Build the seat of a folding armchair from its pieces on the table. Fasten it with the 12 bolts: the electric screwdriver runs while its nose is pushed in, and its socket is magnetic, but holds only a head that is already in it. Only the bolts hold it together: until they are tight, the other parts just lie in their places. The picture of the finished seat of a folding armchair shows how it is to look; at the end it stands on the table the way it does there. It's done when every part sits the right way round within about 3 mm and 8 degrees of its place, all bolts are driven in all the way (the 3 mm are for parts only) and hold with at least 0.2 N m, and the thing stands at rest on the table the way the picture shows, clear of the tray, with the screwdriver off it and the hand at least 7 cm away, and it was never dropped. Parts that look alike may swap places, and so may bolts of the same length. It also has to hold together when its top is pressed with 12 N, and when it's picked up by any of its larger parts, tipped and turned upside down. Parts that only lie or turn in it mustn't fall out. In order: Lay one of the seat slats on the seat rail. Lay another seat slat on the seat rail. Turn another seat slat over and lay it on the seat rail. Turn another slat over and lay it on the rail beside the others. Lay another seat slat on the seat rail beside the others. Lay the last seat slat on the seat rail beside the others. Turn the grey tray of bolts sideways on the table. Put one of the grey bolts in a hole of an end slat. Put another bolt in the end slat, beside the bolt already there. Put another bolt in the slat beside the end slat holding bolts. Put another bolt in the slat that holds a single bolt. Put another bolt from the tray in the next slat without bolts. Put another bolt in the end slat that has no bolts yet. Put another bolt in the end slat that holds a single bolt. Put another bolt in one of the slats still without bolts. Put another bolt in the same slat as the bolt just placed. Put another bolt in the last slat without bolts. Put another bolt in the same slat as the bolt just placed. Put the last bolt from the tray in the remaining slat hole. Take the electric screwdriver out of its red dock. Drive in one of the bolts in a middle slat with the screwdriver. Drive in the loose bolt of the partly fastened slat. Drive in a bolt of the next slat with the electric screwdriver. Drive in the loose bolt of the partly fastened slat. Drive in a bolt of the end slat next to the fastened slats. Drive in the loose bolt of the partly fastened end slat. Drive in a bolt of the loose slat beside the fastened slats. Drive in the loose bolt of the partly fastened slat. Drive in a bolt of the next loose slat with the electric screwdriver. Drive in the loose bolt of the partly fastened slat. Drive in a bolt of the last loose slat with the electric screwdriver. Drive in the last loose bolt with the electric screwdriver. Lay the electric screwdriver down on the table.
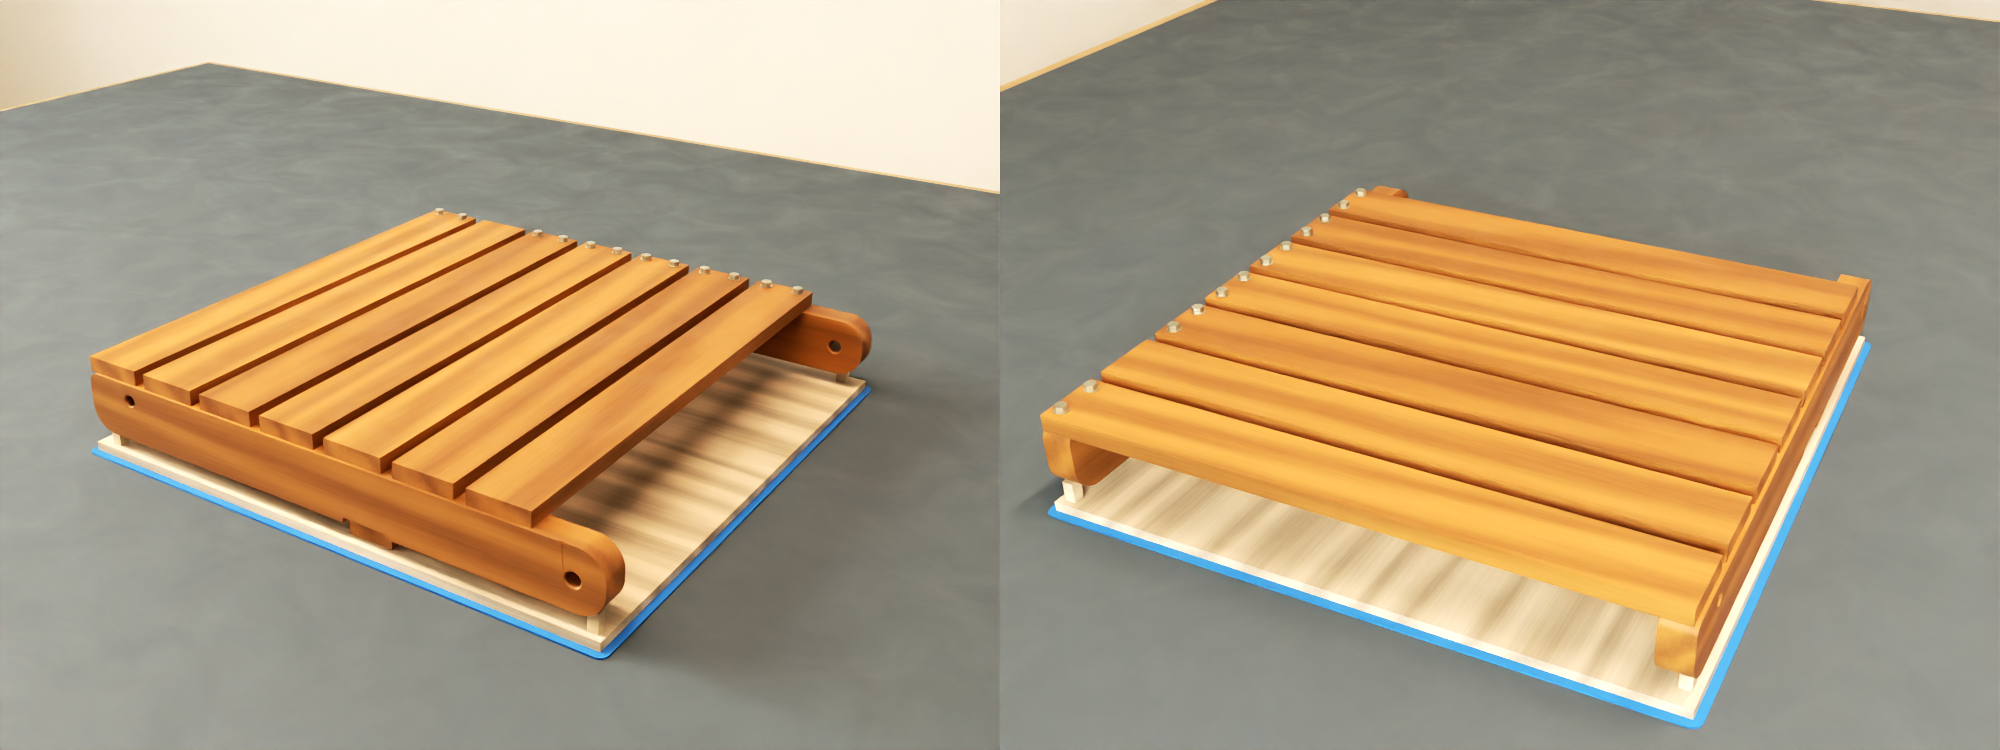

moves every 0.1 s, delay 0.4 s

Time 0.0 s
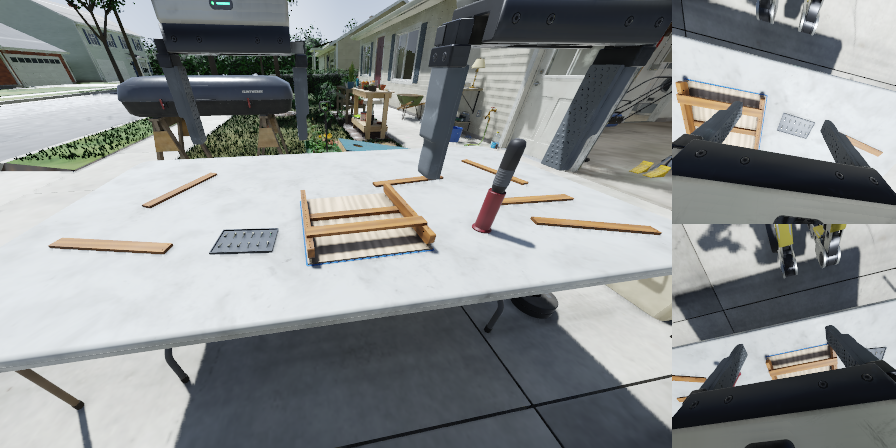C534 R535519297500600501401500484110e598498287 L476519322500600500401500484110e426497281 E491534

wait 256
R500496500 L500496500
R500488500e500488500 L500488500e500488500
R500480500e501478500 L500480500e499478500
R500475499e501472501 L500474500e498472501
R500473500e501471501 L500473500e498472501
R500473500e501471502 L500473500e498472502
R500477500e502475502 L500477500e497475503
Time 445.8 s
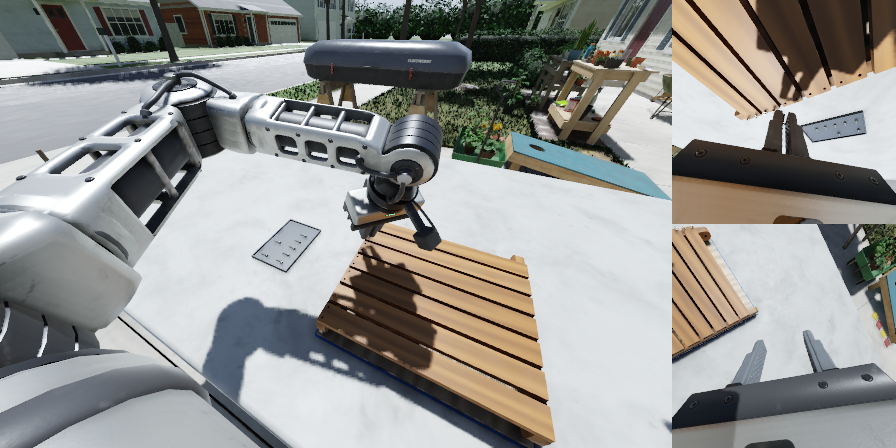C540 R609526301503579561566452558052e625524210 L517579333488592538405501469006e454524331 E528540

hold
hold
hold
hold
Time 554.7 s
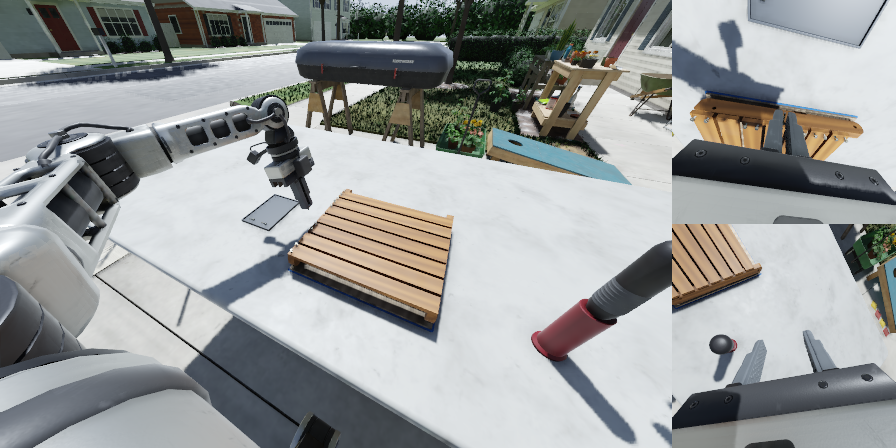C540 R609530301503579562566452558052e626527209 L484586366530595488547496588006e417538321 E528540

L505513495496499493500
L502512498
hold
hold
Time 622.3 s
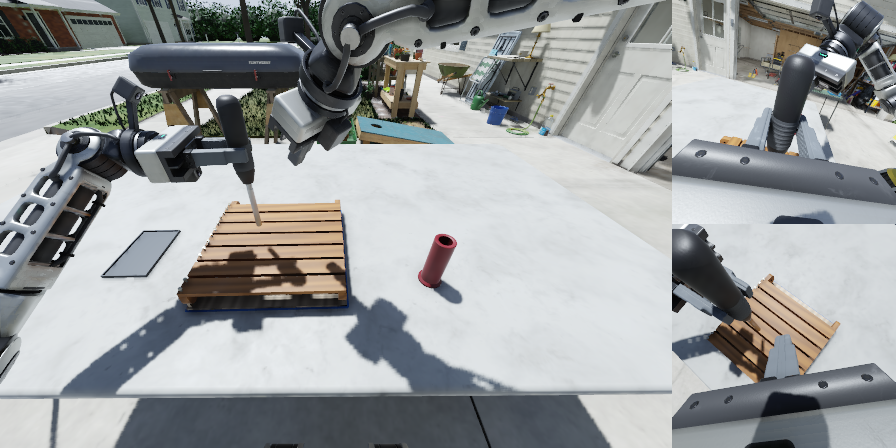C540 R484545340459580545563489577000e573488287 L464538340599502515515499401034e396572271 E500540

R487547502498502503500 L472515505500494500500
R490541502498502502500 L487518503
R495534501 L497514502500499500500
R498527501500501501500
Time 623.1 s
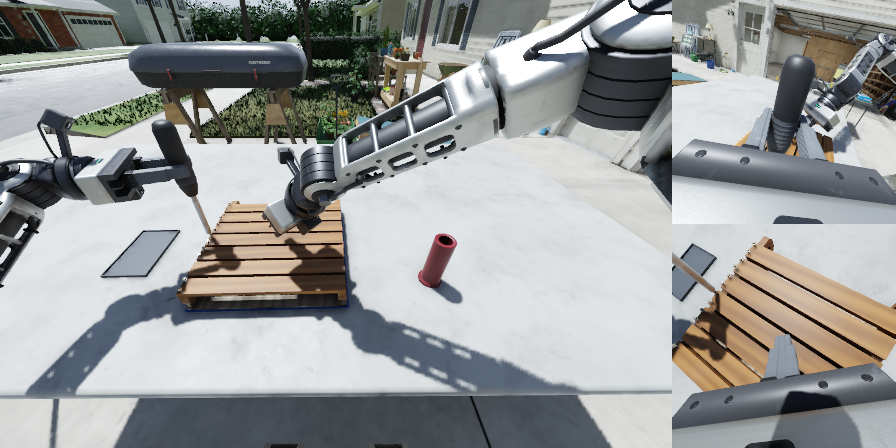C540 R473584343456579542568500573000e557503299 L436547345594502535535499406034e388571258 E500540

hold
hold
hold
hold
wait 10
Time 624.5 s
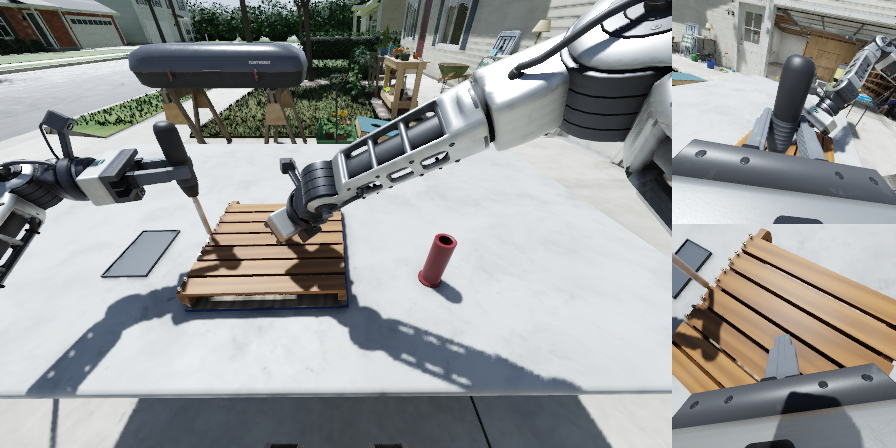C540 R473587343455579543569500573000e556506300 L436548345594503535535499406034e388572258 E500540

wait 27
R501501500 L500499499
R501502501 L501499499
hold
R500502500e497498499 L501501500
hold
R499502500 L500501500
R499503500 L500501500
R500504500 L500502500
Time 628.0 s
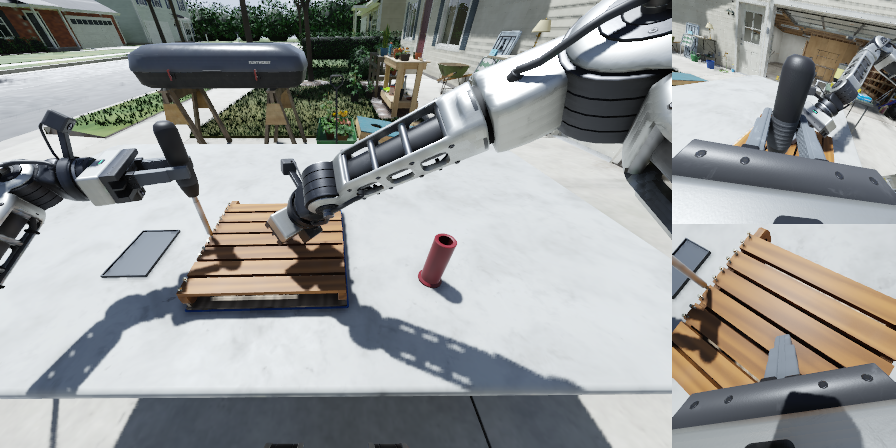C540 R473587343455579543569500573000e556506300 L437548345594503535535499406034e388572258 E500540

L500503500
R500505499 L500503500
R500506499 L499503500
L499504500
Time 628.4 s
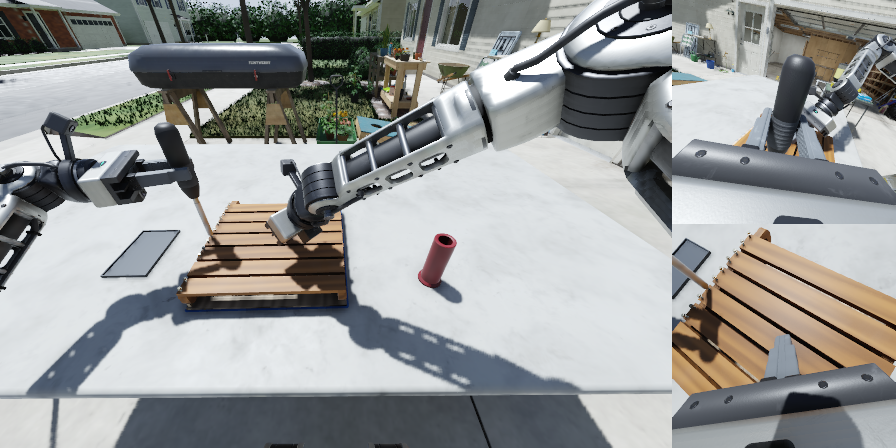C540 R473588343455578543569500573000e555506300 L437548345594503535535500406034e388572258 E500540

L500505500
L500505501
L500505501
L499506501
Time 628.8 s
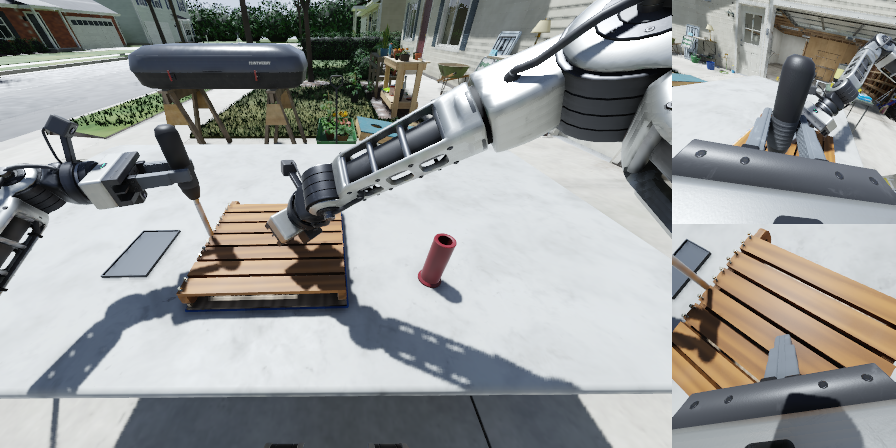C540 R473588344455578543569500573000e555506300 L437549345594502535535500406034e388573258 E500540

L500507500
hold
L500506501
hold
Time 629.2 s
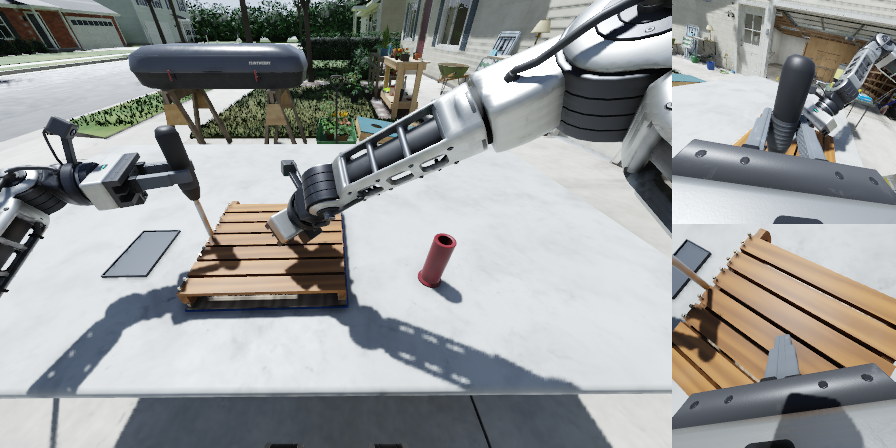C540 R473588344455578543569500573000e555506300 L437549345594502535535500406034e388573258 E500540

L500506501
hold
hold
hold
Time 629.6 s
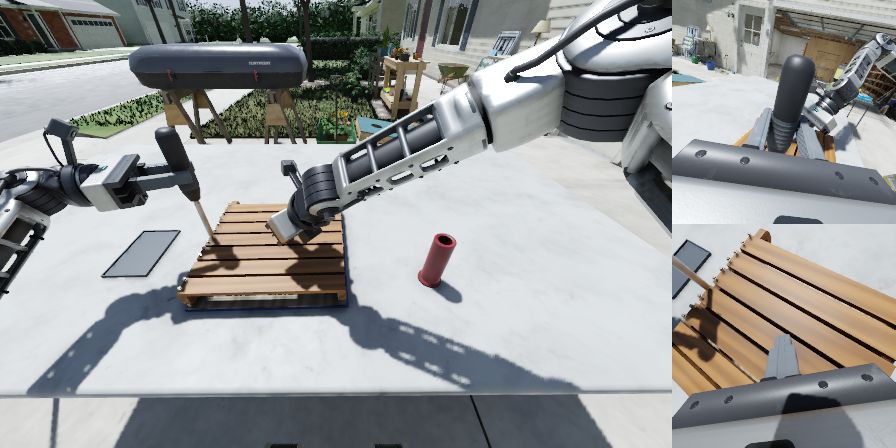C540 R473588344455578543569500573000e555506300 L436550345594502535535500406034e388573258 E500540

hold
hold
L500506501
L500507501
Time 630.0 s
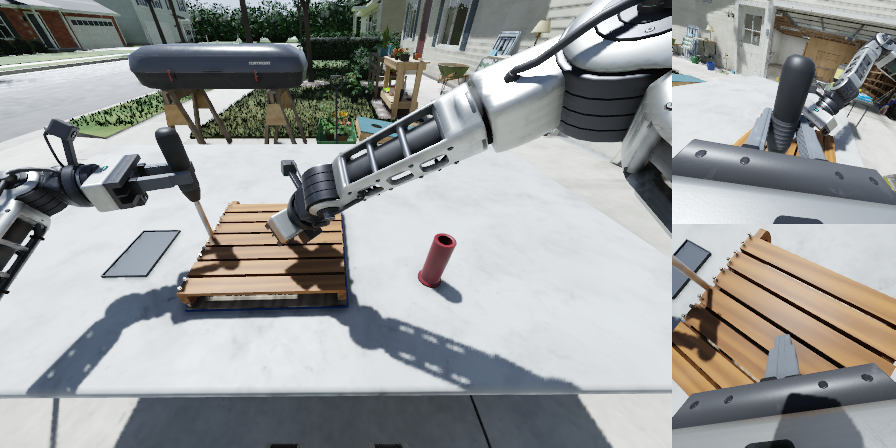C540 R473588344455578543569500573000e555506300 L436550345594502535535500406034e388573258 E500540

hold
hold
L500507501
hold
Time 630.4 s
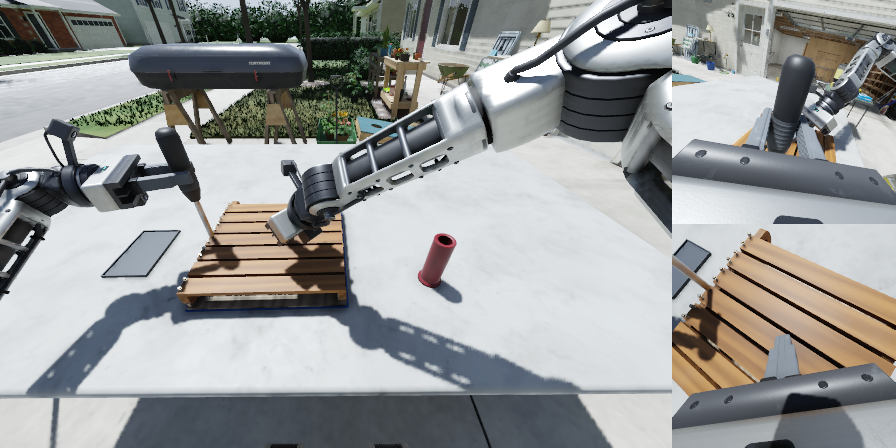C540 R473588344455578543569500573000e555506300 L436550345594502535535500406034e388573258 E500540

hold
hold
L500507501
hold
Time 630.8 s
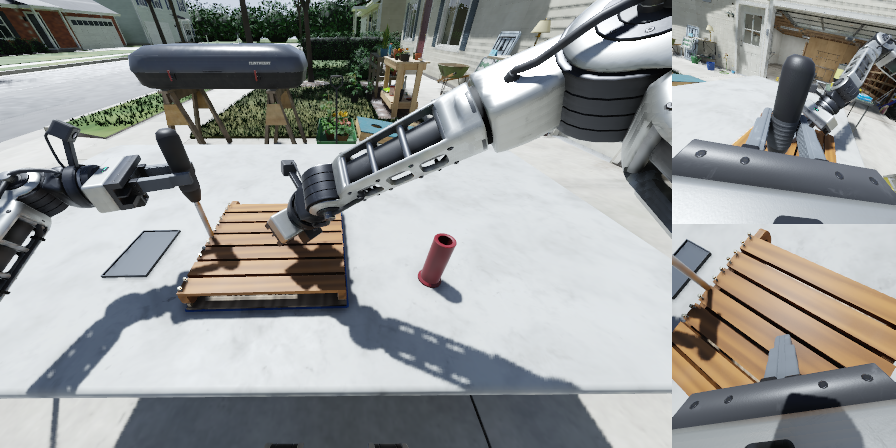C540 R473588344455578543569500573000e555506300 L436550345594502535535500406034e388573258 E500540

hold
hold
hold
hold
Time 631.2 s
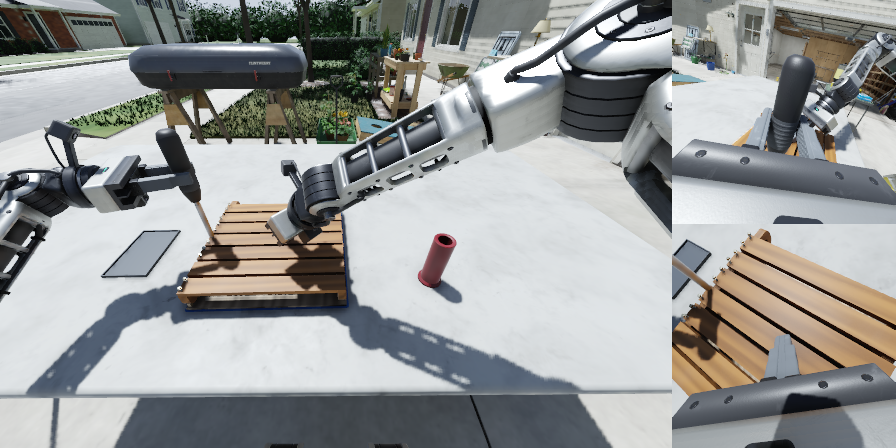C540 R473588344455578543569500573000e555506300 L436550345594501535535500406034e388573258 E500540

hold
L500507501
hold
hold
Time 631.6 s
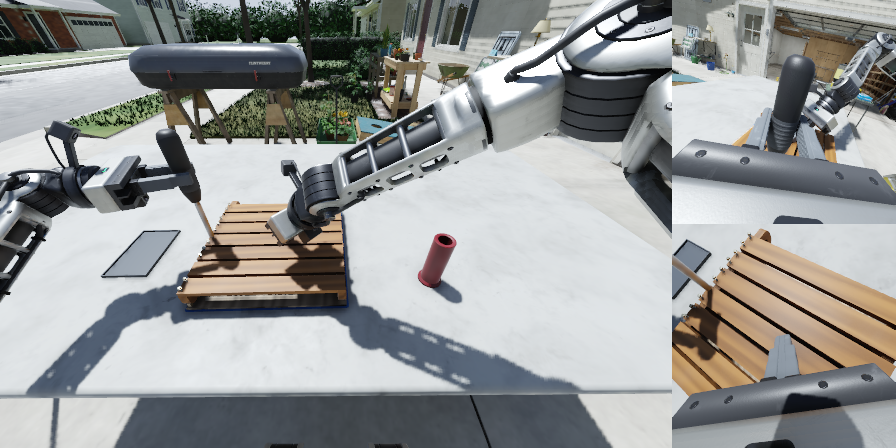C540 R473588344455578543569500573000e555506300 L436550345594501535535500406034e388573258 E500540

hold
hold
hold
hold
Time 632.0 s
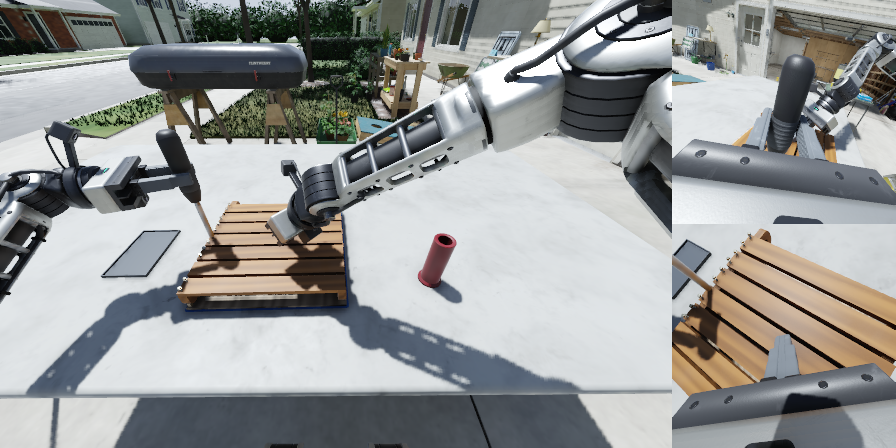C540 R473588344455578543569500573000e555506300 L436550345594501535535500406034e388573258 E500540

L500507501
hold
hold
hold
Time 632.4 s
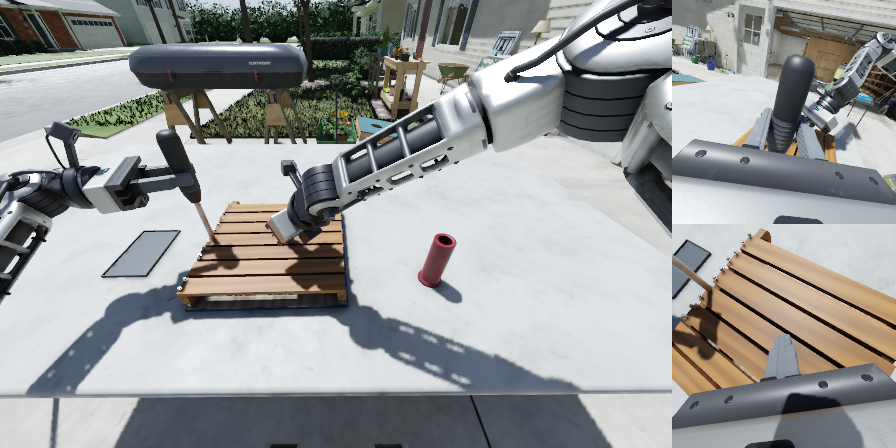C540 R473588344455578543569500573000e555506300 L436551345594501535535500406034e388573258 E500540

hold
hold
hold
hold
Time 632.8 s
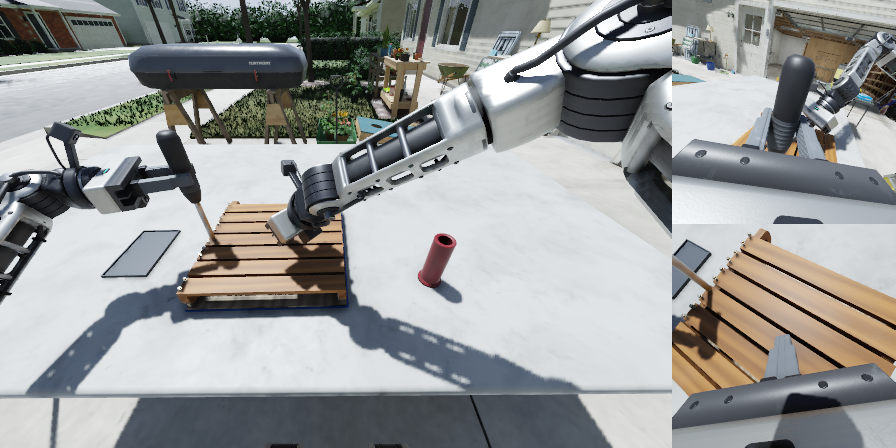C540 R473588344455578543569500573000e555506300 L436551345594501535535500406034e388574258 E500540

hold
hold
hold
hold
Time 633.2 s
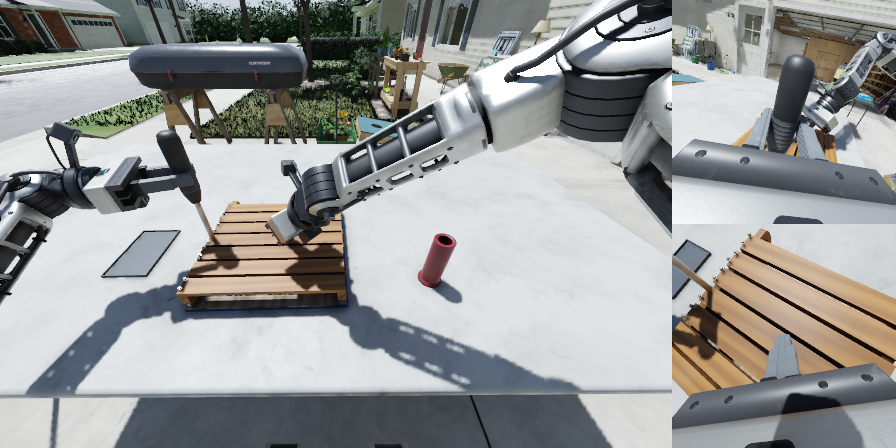C540 R473588344455578543569500573000e555506300 L436551345594501535535500406034e388574258 E500540

hold
hold
hold
hold
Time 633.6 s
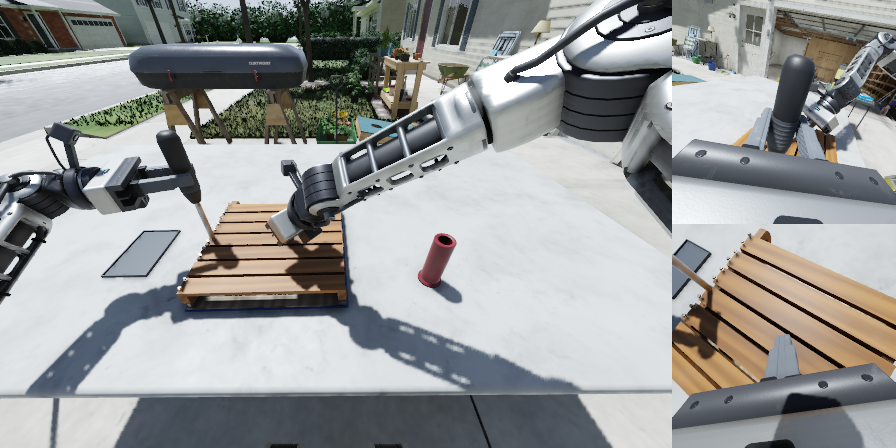C540 R473588344455578543569500573000e555506300 L436551345594501535535500406034e388574257 E500540

hold
hold
L500504500
R500507500 L500500500
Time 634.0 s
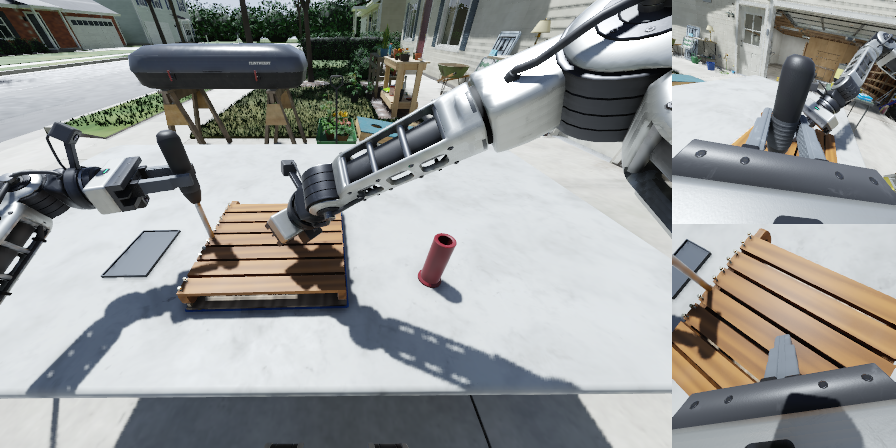C540 R473588344455578543569500573000e555506300 L436551345594502535535500406034e388574258 E500540

L500497501
R500508500 L500494501
R500509500 L500491500
R500510500 L499489497
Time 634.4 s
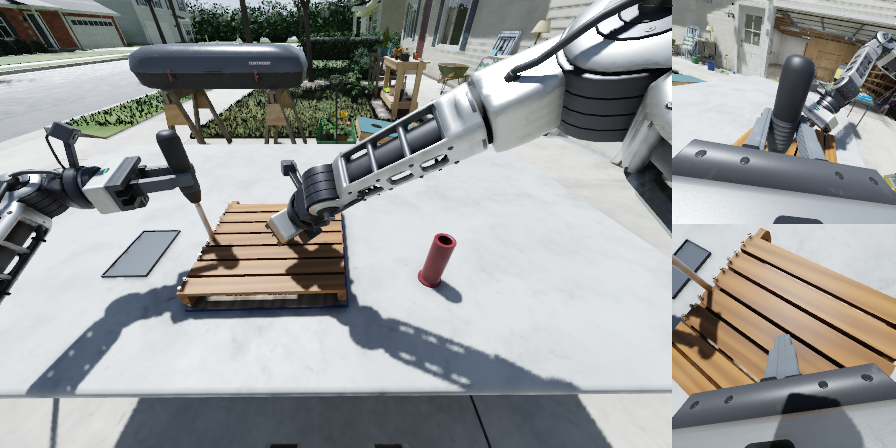C540 R473588344455578543569500573000e555506300 L436550345594501535535501406034e388573258 E500540

R500511500 L500494494
L500499491
R500512499 L500500490
L500502493
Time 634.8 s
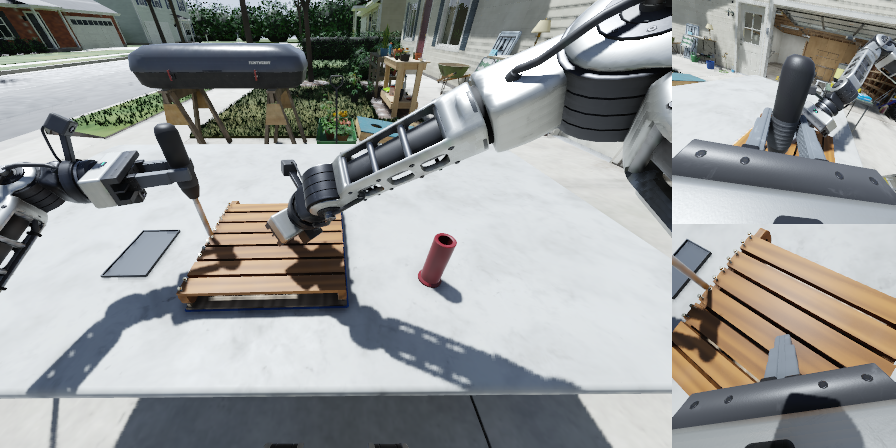C540 R473588344455578543569500573000e556506300 L437548345594503535535500406034e388572258 E500540

hold
L500502500
L500502501
L500503501
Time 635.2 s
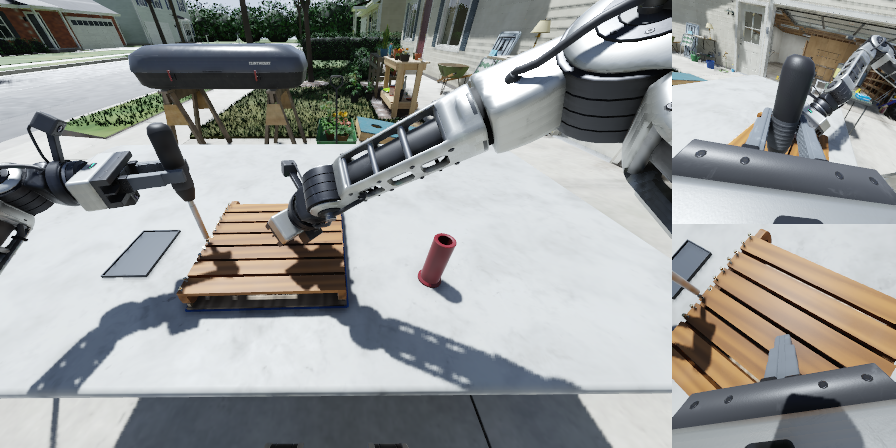C540 R473588344454578544569499573000e556506300 L437547341594503535535500406034e386572255 E500540

hold
L499502501
L499503501
hold
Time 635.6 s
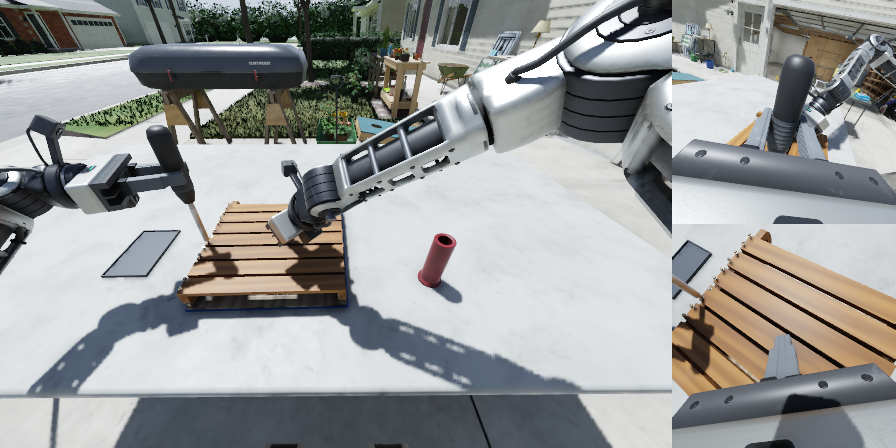C540 R473588344454578544569499573000e556506300 L437548340594503535535500406034e386572254 E500540

L500504501
L499504501
hold
L499505501
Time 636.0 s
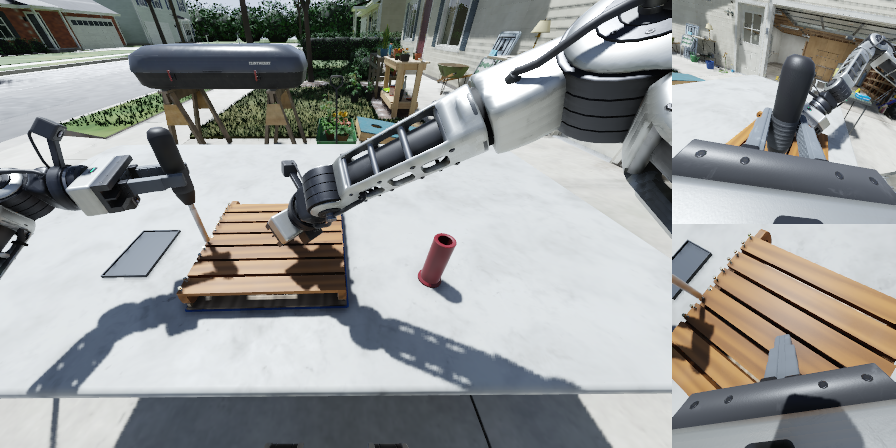C540 R473588344454578544569499573000e556506300 L437549340594502535535500406034e386573254 E500540

L500506501
L500506501
L499506501
L499507501
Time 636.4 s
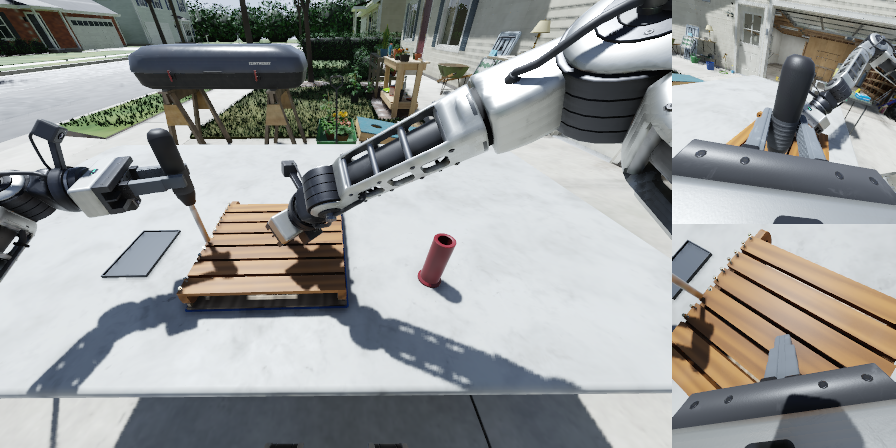C540 R473588344454577544569499573000e556506301 L437549340594502535535500406034e386573254 E500540

hold
L500507501
hold
hold
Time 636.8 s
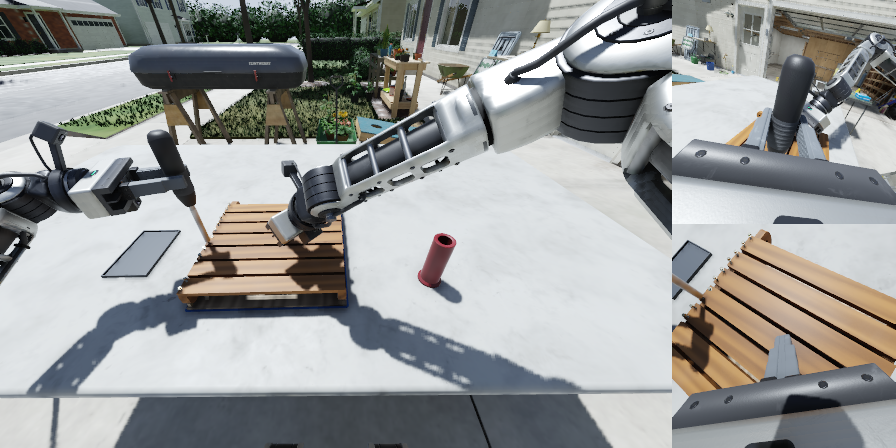C540 R473588344454577544569499573000e556506301 L436549340594501535535501406034e386573253 E500540

hold
hold
hold
hold
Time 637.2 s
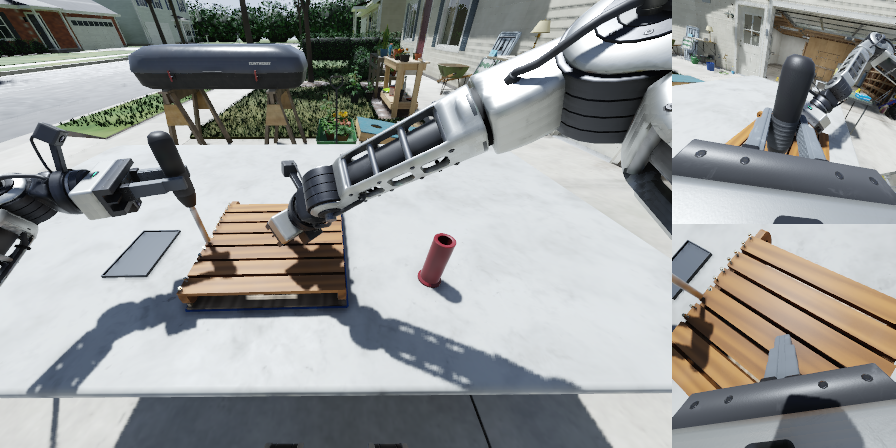C540 R473588344454577544569499573000e556506301 L436550340594501535535501406034e386574253 E500540

hold
L500507501
L500508501
hold
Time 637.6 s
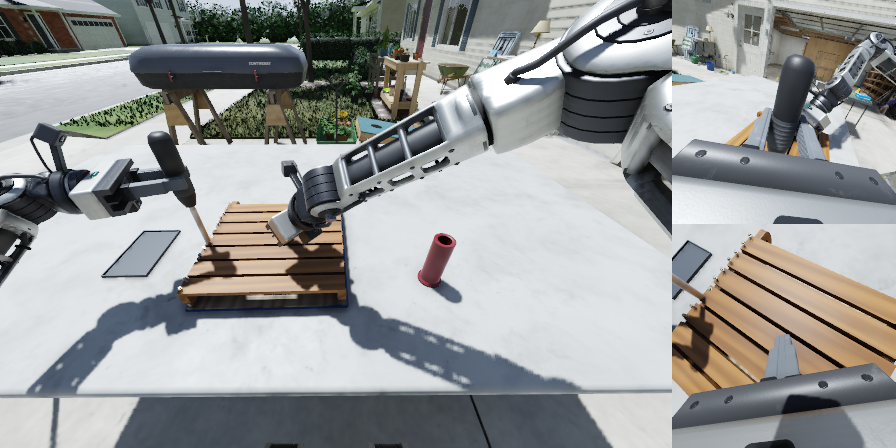C540 R473588344454577544569499573000e556506301 L436550340594502535535501406034e386574253 E500540

hold
L499507502
hold
hold
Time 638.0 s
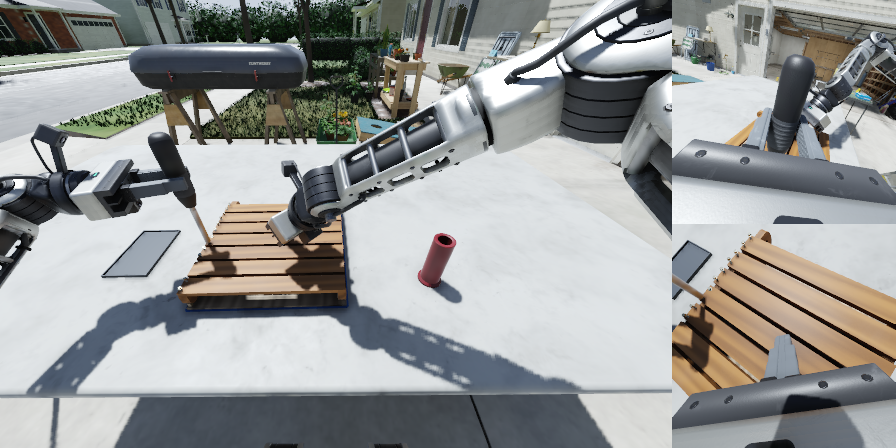C540 R473588344454577544569499573000e556506301 L437550340594501535535501406034e386574253 E500540

hold
L500507501
hold
hold
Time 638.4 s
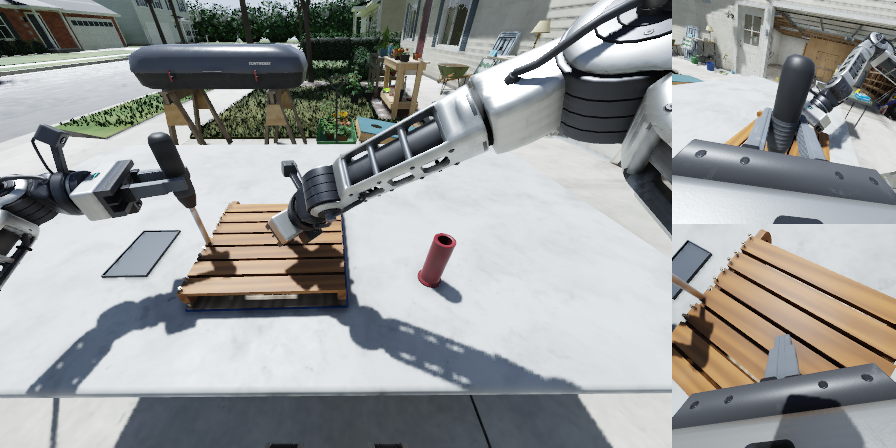C540 R473588344454577544569499573000e556506301 L436550340594501535535500406034e386574253 E500540

hold
L500507501
hold
hold
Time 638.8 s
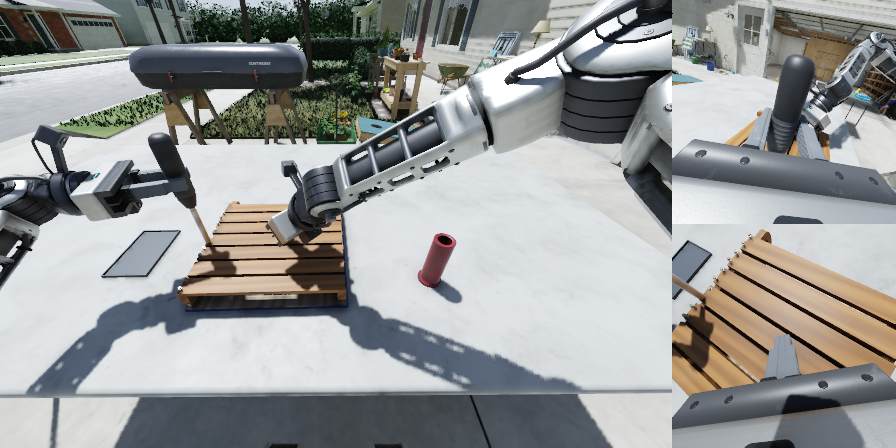C540 R473588344454577544569499573000e556506301 L436550340594501535535501406034e386574253 E500540

L500507502
hold
L500507501
L500507501
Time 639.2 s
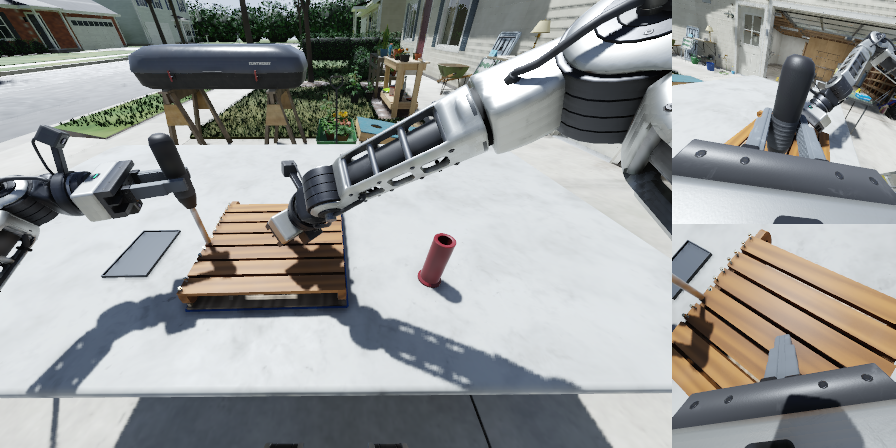C540 R473588344454577544569499573000e556506301 L436550340594501535535501406034e386574253 E500540

hold
hold
L500507501
hold
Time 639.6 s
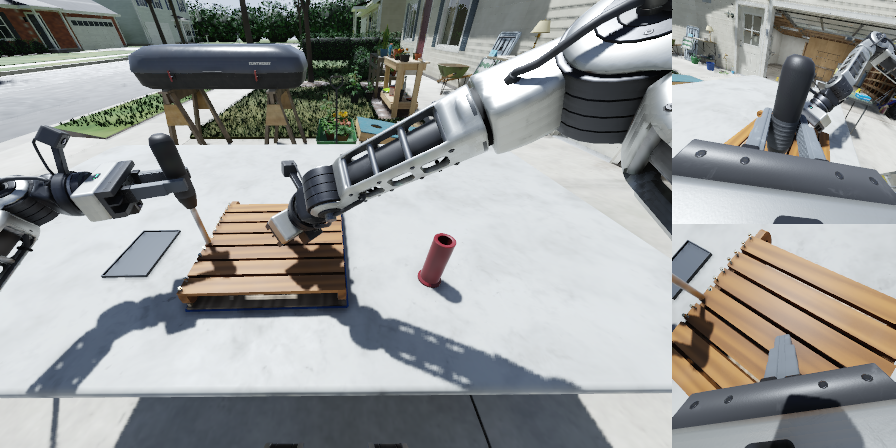C540 R473588344454577544569499573000e556506301 L436550340594501535535501406034e386574253 E500540

hold
hold
hold
hold
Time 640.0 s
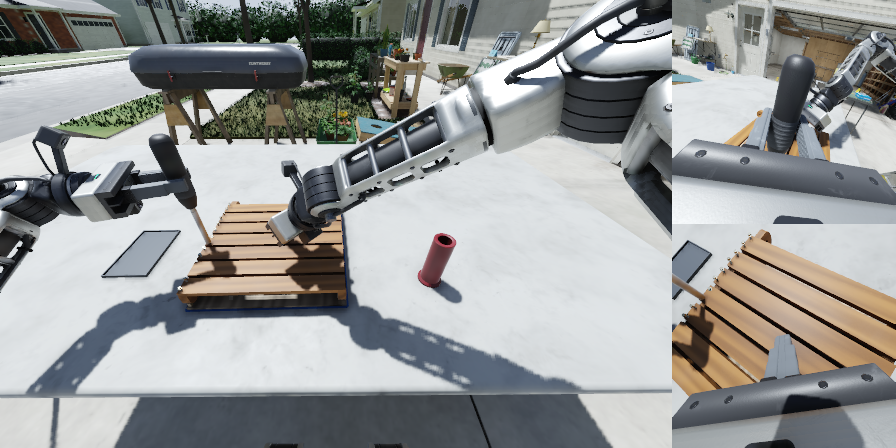C540 R473588344454577544569499573000e556506301 L436551340594501535535501406034e386574253 E500540

hold
hold
hold
hold
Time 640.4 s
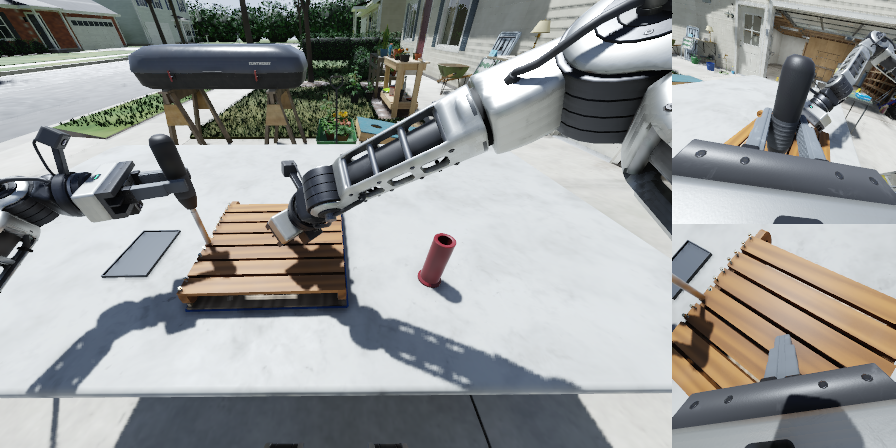C540 R473588344454577544569499573000e556506301 L436551340594501535535501406034e386574253 E500540

hold
hold
hold
hold
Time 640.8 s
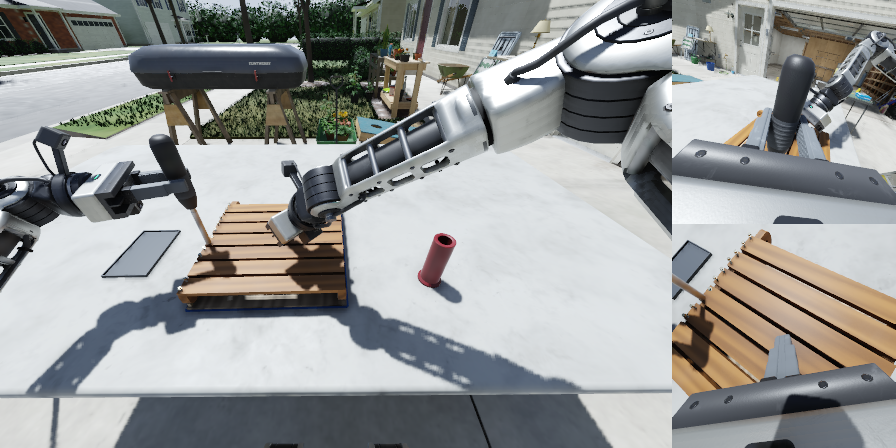C540 R473588344454577544569499573000e556506301 L436551340594501535535501406034e386574253 E500540

hold
hold
hold
hold
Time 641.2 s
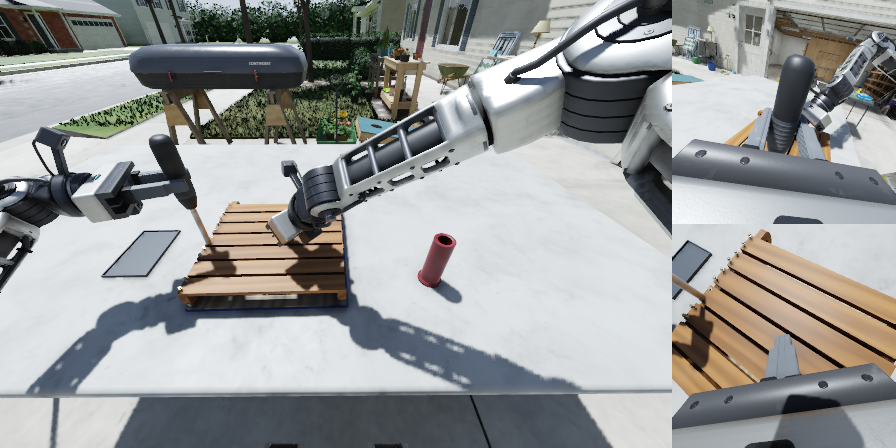C540 R473588344454577544569499573000e556506301 L436551340594501535535501406034e386574253 E500540

hold
L500502501
L500498501
L500495501
L499493501
L499491503
L499494506
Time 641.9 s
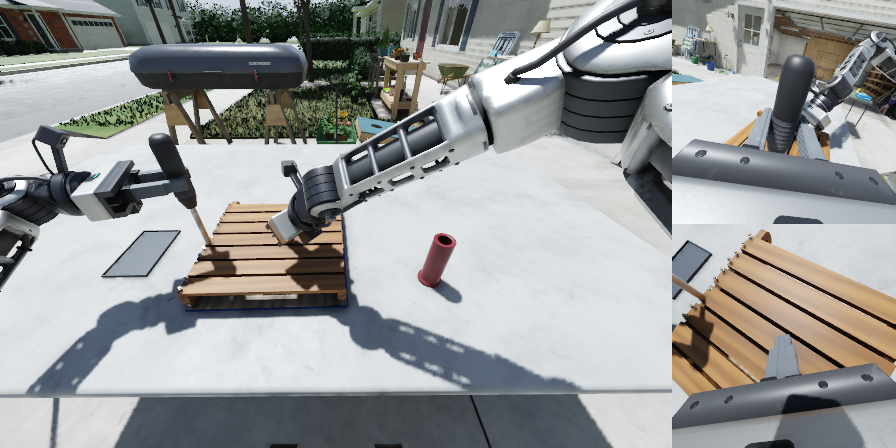C540 R473588344454577544569499573000e556506300 L436550340594502535535501406034e386574253 E500540

L500499511
L500501513
L500503510
L500503506
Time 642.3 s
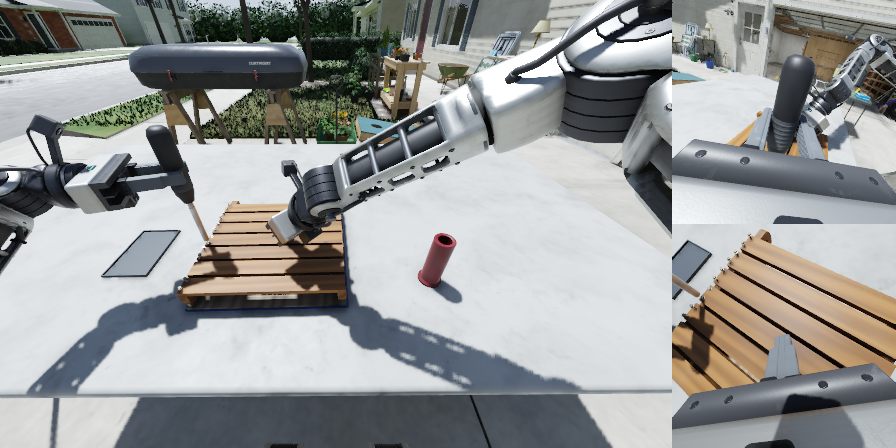C540 R473588344454578544569499573000e556506300 L437547341594503535535500406034e386572254 E500540

L500503503
L500503502
hold
L499502501
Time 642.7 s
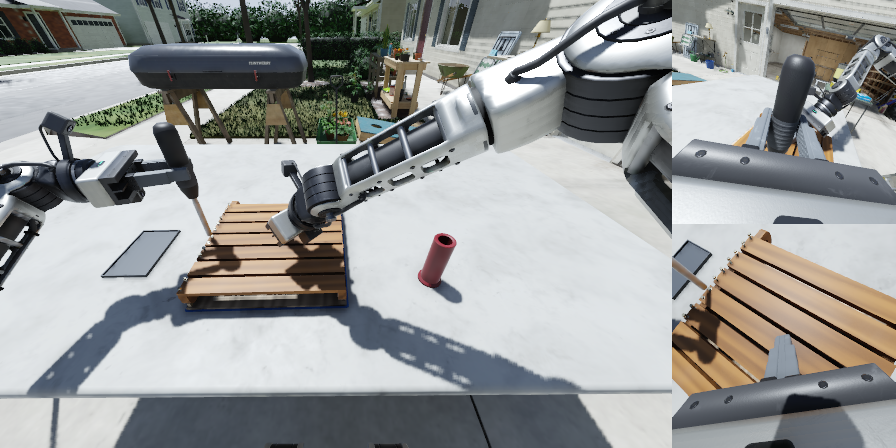C540 R473588344454578544569500573000e556506300 L437548345594503535535500406034e387572258 E500540

L499503501
hold
L500502501
L500503501
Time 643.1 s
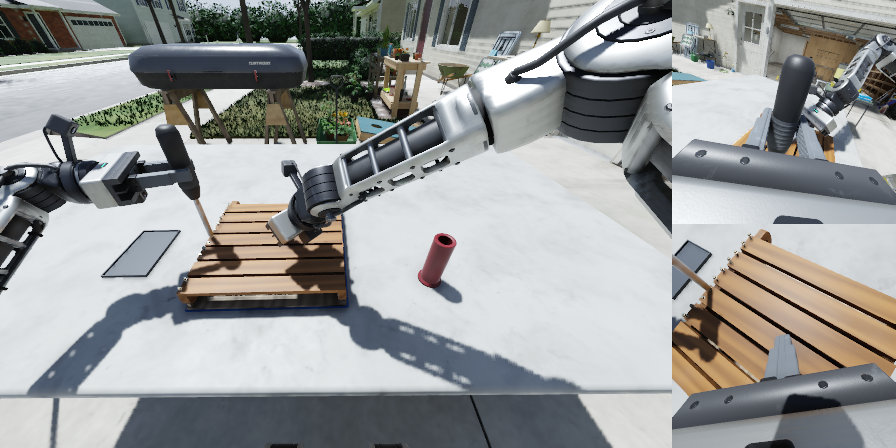C540 R473588344454578544569499573000e556506300 L437549345594503535535500406034e388572258 E500540

hold
L500505501
hold
L500505501
L500506501
